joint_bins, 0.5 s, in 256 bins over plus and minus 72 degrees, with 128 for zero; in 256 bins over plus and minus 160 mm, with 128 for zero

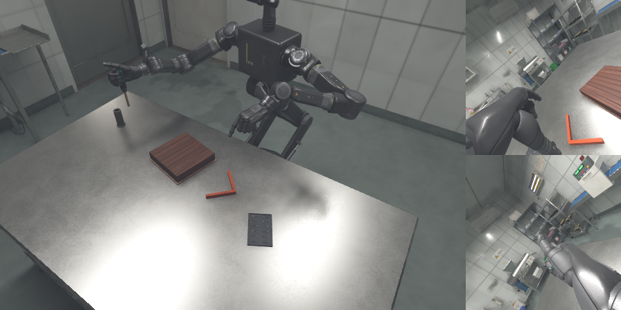R joints 52 35 -31 89 0 -38 136, 716 -263 365, 82 57 1, 57 -82 0, 0, tips 65 95 79, 22 49 76, 5 45 75, -12 43 73, -29 48 75. L joints 55 76 -41 123 59 -58 36, 488 305 273, 30 -7 -95, -93 20 -31, 72, tips 15 12 123, 15 -106 123, 6 -44 75, -10 -40 66, -21 -39 60. Torso joints 276. Base. Camera 1193 979 1059, -51 -53 -68, -72 69 1

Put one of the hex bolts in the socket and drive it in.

128 128 128 127 129 129 128 0 128 128 128 128 128 128 128 128 128 128 128 128 128 128 128 129 127 128 128 127 126 128 190 128 128 128 128 128 128 128 128 128 128 128 128 128 128 128 128 111 196 132
